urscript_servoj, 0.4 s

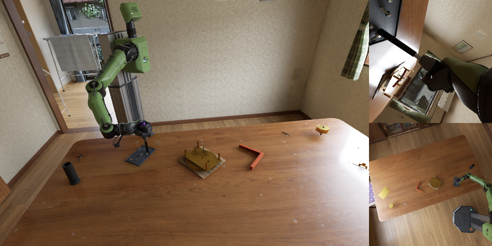R joints -17 67 53 68 -28, 445 -590 916, 99 -15 -4, 15 99 -4, 0, tips 35 62 104, 20 36 70, 6 35 70, -9 32 63. Torso joints 666. Base. Camera 879 -1303 1440, -30 81 -51, 95 31 -6
servoj([-0.2909, 1.1779, 0.9199, 1.1935, -0.4865])
rq_move(255)
set_thumb([0.035, 0.062, 0.104])
set_index([0.020, 0.036, 0.070])
set_middle([0.006, 0.035, 0.070])
set_ring([-0.009, 0.032, 0.063])
set_torso([0.666])
set_base([0.000, 0.000, 0.0000])

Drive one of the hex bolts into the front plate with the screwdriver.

servoj([-0.2735, 1.1736, 0.9030, 1.1658, -0.4780])
set_thumb([0.034, 0.065, 0.102])
set_index([0.022, 0.046, 0.056])
set_middle([0.005, 0.043, 0.058])
set_ring([-0.010, 0.043, 0.054])
